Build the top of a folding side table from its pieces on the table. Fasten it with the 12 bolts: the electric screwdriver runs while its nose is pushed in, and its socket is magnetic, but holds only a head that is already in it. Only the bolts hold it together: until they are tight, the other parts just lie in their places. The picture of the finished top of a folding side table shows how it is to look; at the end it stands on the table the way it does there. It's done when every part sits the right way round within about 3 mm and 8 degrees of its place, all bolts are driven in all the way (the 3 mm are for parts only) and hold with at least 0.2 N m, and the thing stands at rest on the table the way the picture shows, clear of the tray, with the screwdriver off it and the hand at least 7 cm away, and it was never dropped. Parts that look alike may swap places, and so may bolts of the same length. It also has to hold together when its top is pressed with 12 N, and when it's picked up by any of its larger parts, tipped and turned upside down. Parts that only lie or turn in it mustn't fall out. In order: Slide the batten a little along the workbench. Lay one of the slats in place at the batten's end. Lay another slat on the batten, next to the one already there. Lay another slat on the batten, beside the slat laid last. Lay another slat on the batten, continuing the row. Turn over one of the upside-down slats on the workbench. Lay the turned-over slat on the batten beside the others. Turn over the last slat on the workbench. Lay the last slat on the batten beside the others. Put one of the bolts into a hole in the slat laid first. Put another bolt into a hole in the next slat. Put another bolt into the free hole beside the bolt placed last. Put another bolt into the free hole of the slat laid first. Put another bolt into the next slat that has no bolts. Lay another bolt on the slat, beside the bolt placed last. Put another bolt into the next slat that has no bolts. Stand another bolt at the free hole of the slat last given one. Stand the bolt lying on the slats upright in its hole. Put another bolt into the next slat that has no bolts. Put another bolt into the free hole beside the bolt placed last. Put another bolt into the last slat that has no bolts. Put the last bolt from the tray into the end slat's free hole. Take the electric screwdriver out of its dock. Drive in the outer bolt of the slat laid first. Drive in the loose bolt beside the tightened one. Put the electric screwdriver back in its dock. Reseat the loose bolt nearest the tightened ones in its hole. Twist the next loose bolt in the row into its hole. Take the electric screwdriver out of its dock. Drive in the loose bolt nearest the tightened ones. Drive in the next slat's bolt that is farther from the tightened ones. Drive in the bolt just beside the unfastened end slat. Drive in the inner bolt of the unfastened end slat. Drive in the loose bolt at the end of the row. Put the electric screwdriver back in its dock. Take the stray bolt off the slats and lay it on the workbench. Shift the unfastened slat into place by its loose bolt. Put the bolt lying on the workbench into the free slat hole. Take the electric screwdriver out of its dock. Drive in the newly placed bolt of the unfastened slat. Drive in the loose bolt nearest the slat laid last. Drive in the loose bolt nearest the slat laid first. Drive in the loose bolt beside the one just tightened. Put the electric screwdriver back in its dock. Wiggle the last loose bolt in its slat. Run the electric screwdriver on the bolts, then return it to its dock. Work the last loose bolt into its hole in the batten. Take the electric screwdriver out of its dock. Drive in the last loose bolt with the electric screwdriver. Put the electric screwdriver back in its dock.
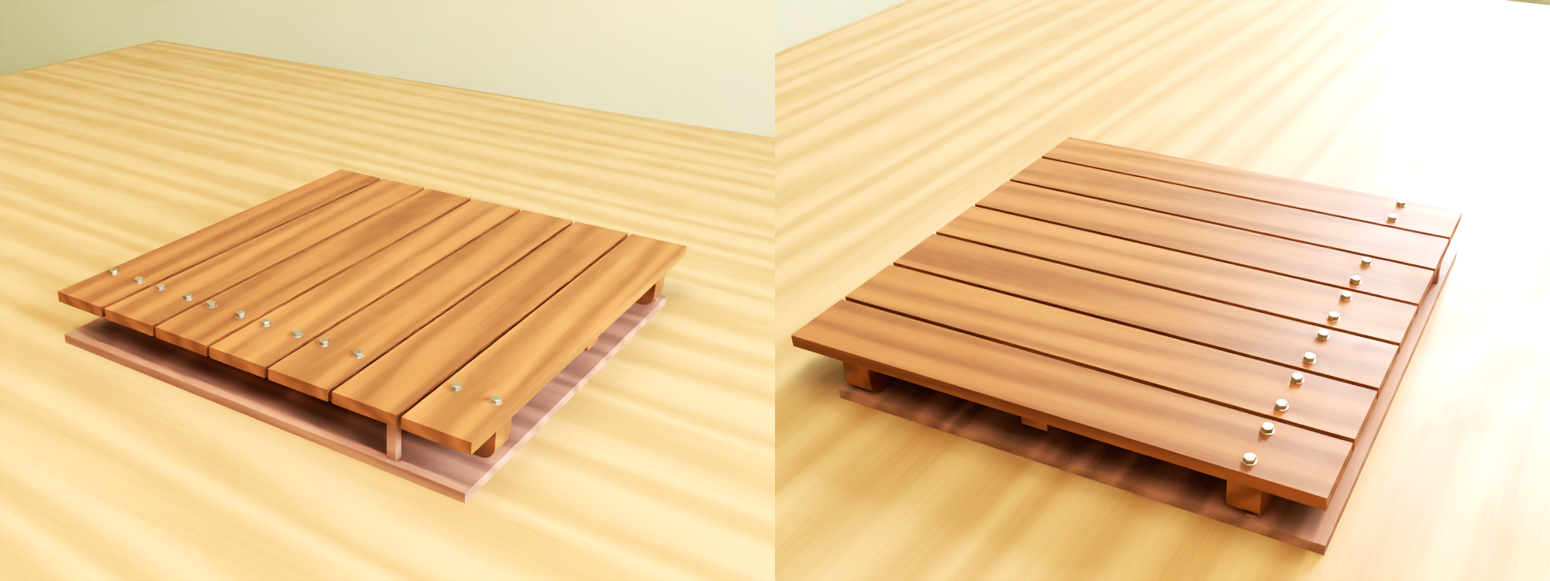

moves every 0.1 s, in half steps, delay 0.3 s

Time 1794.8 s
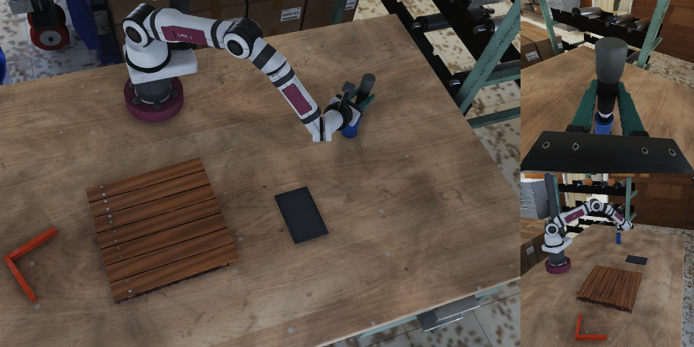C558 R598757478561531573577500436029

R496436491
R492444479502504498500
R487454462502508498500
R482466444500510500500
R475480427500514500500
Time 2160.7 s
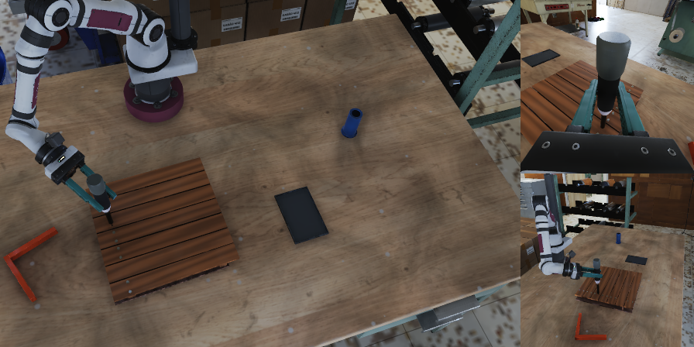C558 R439758385576532443440500420030

hold
hold
hold
hold
hold
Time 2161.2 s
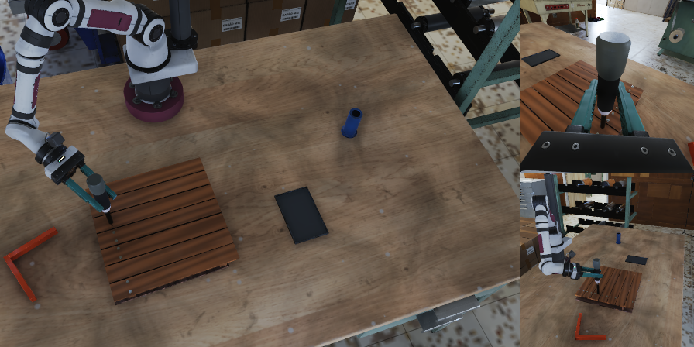C558 R439758385576532443440500420030

hold
hold
hold
hold
hold
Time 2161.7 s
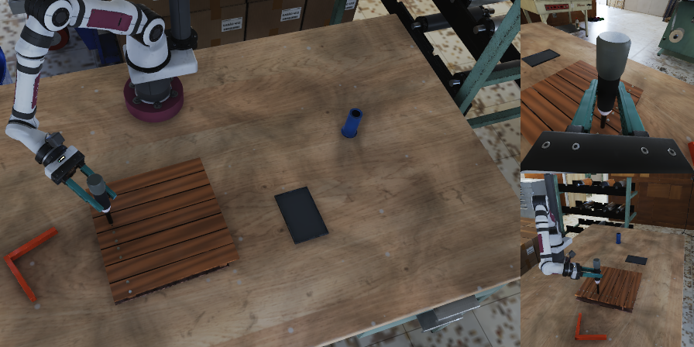C558 R439758385576532443440500420030

hold
hold
hold
hold
hold
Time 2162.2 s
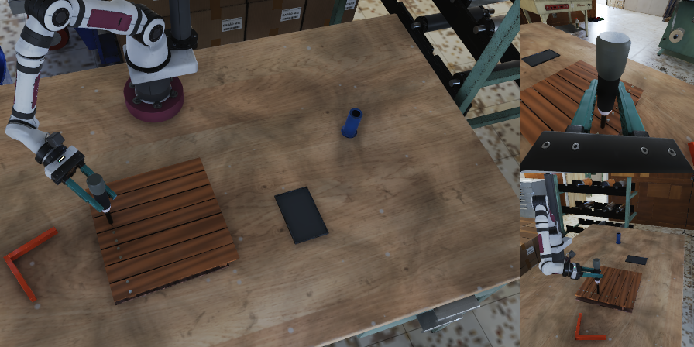C558 R439758385576532443440500420030

hold
hold
hold
hold
R500504500
R502508500500500502500
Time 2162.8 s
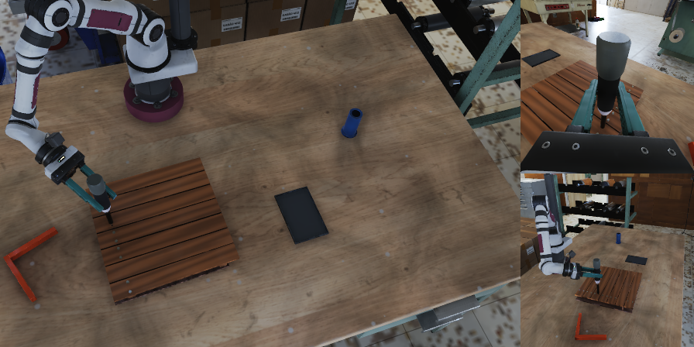C558 R439758385576532443440500420030

hold
R500504500
R500502498
hold
R500502500
